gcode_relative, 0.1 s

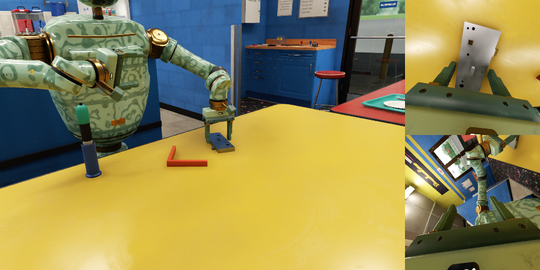R 468 -59 314, -27 96 -6, -31 -14 -94, 77. L 477 252 23, -1 0 -100, -42 -91 0, 74. Base. Camera 1204 -444 411, -72 61 -35, 65 76 -3

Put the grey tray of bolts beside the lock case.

T2 G91 G1 X0.3 Y0.0 Z7.6
